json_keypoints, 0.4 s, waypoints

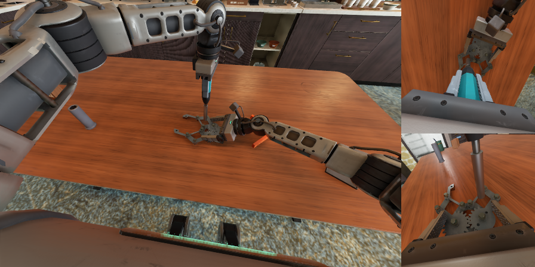R 494 26 793, 21 87 -45, 97 -23 0, 103. L 534 46 952, 1 0 -100, -99 13 -1, 30. Base. Head 8 52. Camera 112 10 1240, 61 8 -79, 14 -99 0
{"right": {"points": [469.0, -78.2, 846.6, 434.5, 40.5, 792.8, 553.8, 11.7, 792.8]}, "left": {"points": [532.2, 46.0, 1072.5, 508.7, 49.3, 952.2, 558.4, 42.8, 952.7]}, "base": [0.0, 0.0, 0.000], "head": [0.138, 0.909]}

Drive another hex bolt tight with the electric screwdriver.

{"right": {"points": [467.1, -78.7, 832.7, 431.4, 37.5, 774.5, 550.8, 9.1, 774.0]}, "left": {"points": [508.0, 50.5, 1068.0, 488.6, 52.9, 947.9, 528.4, 47.8, 948.1]}, "base": [-0.1, 0.0, 0.000], "head": [0.138, 0.907]}
